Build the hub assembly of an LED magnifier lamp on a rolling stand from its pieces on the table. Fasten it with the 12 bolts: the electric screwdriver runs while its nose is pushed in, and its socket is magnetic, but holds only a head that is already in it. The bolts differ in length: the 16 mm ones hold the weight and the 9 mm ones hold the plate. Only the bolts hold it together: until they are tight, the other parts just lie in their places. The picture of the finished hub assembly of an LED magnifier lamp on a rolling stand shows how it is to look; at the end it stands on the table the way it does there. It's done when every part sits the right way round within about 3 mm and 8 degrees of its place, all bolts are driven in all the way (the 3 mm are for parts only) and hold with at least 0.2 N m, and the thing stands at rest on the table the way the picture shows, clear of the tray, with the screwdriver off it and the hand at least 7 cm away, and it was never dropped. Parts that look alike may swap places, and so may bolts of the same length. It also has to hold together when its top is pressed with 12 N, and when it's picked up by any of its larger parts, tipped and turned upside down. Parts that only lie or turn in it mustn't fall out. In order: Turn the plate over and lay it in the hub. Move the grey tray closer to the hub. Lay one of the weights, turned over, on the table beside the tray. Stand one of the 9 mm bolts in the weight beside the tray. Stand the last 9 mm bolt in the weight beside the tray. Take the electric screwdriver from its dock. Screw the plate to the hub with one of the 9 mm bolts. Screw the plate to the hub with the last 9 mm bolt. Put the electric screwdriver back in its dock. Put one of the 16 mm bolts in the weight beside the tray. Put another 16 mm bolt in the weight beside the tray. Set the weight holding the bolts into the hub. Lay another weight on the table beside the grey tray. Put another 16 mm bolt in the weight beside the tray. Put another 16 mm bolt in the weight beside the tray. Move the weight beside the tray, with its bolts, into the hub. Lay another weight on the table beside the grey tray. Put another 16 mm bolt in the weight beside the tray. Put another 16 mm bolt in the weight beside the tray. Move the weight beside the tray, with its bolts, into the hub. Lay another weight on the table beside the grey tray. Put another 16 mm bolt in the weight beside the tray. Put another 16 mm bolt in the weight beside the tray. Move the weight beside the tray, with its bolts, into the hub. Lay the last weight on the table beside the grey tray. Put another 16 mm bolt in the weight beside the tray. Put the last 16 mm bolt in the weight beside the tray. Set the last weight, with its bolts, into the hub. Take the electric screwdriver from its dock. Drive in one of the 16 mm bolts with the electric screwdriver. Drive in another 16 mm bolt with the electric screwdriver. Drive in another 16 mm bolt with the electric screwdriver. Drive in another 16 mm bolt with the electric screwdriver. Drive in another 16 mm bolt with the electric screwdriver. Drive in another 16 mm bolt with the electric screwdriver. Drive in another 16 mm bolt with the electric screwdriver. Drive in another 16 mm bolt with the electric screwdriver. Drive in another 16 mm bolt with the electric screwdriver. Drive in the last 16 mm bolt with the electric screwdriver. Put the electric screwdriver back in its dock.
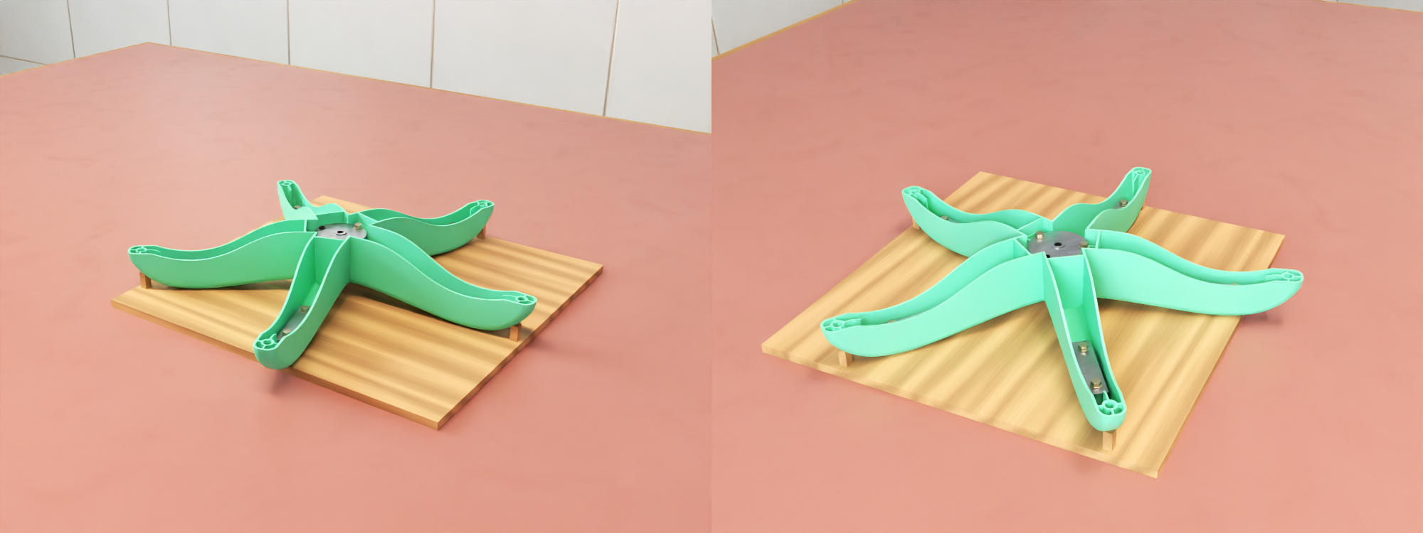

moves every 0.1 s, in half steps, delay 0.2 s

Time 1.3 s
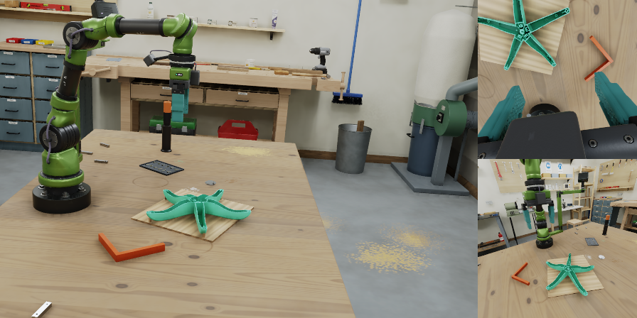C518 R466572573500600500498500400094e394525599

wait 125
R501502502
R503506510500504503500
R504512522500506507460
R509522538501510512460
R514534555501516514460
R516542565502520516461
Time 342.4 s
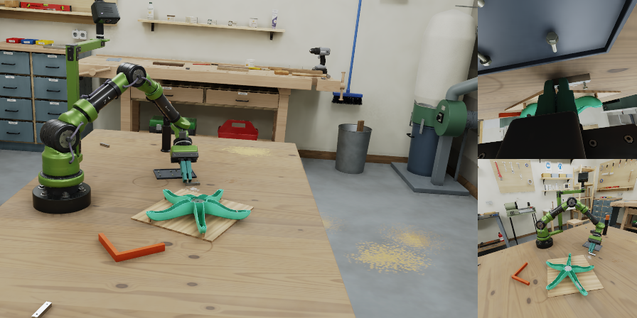C518 R465651664521571433595500530006e416559657

hold
R501502502
R501504502500500500515
R500502500500500500506
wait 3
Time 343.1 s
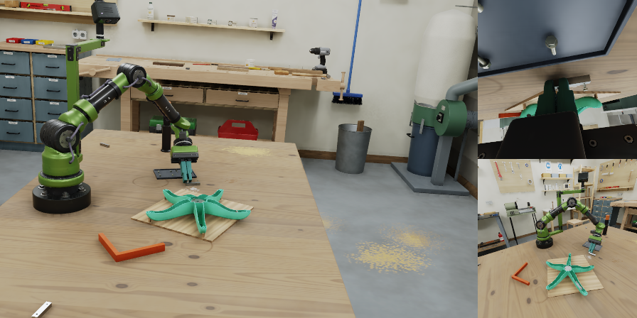C518 R465651665521571433596500530006e416559657

hold
hold
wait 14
R500494500
R500486500
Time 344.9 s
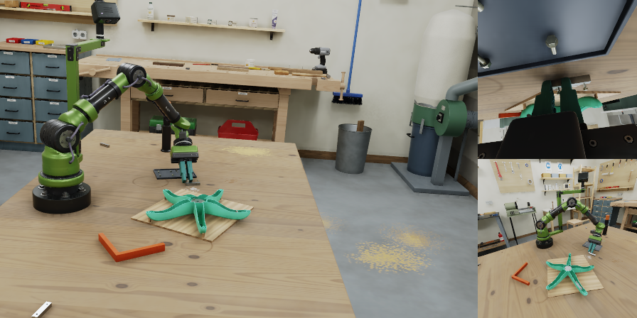C518 R465651665521571433595500530012e416559657

R500478500502502499500
R500474500503508500522
R502474499504516502500
R503478498506526501500
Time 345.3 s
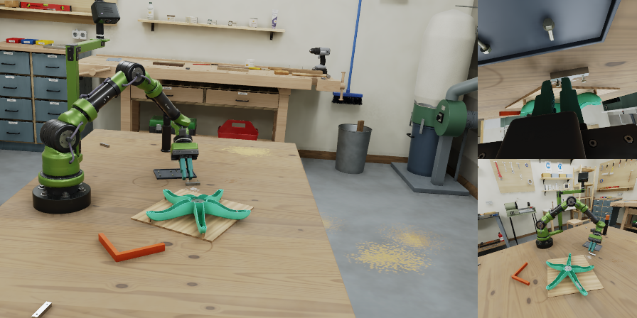C518 R465648665520572433596500528012e415557656

R504488499510536500500
R504496499513542500500
R506500498513546500500
R507502500513548500500
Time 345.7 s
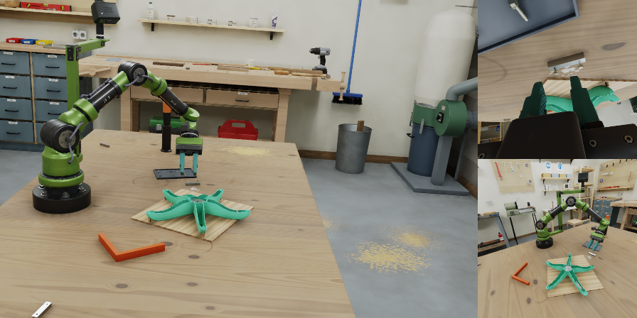C518 R466644664505576435600499506034e418557654

R508502501513548498500
R508502501512546496500
R508502501512546496500
R508502501514546495500
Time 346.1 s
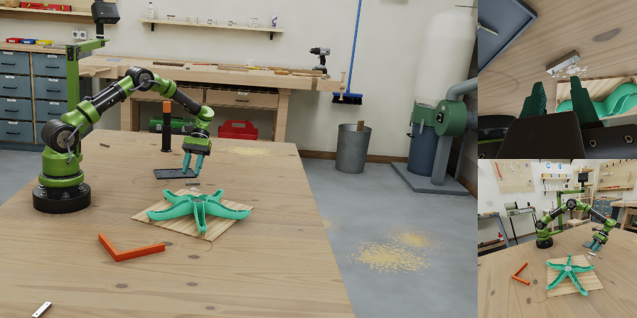C518 R467644664483582446595499470034e424560651

R511504502512546493500
R512504503511546492500
R511504502510548490500
R511504502510548490500
